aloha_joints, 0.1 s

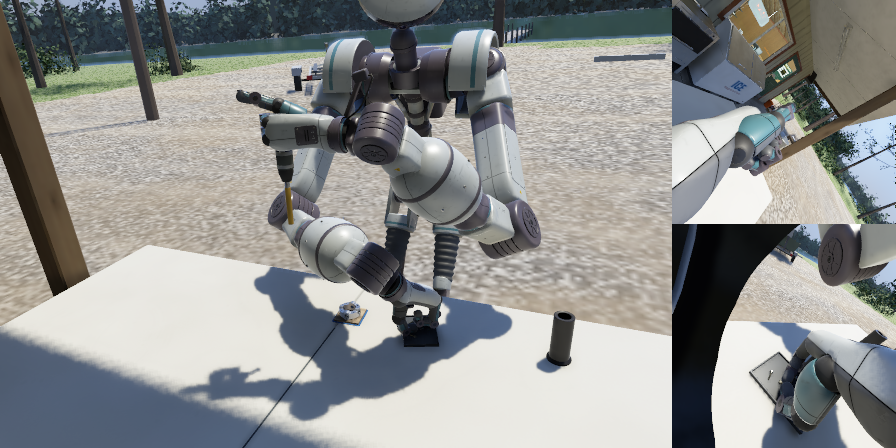R joints 69 7 -60 78 79 -92 -74, 578 171 0, -6 -5 -100, -69 72 1, 0, tips 24 50 132, 28 67 133, 9 54 81. L joints 69 17 -25 102 100 -63 54, 664 -107 508, -57 -82 0, -82 57 5, 0, tips 84 -118 98, 31 -44 79, 7 -45 77. Torso joints 470. Base. Camera 1448 436 675, -81 -43 -39, -43 90 -8
[1.210, 0.298, -0.439, 1.779, 1.746, -1.095, 0.940, 0.00, 0.084, -0.118, 0.098, 0.031, -0.044, 0.079, 0.007, -0.045, 0.077, 1.208, 0.116, -1.046, 1.353, 1.375, -1.611, -1.291, 0.00, 0.024, 0.050, 0.132, 0.028, 0.067, 0.133, 0.009, 0.054, 0.081, 0.470, 0.000, 0.000, 0.000]

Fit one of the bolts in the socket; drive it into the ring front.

[1.213, 0.299, -0.441, 1.780, 1.744, -1.097, 0.940, 0.00, 0.083, -0.118, 0.099, 0.032, -0.049, 0.074, 0.007, -0.049, 0.070, 1.209, 0.118, -1.045, 1.362, 1.376, -1.614, -1.284, 0.00, 0.024, 0.050, 0.131, 0.028, 0.066, 0.133, 0.009, 0.055, 0.080, 0.470, 0.000, 0.000, 0.000]
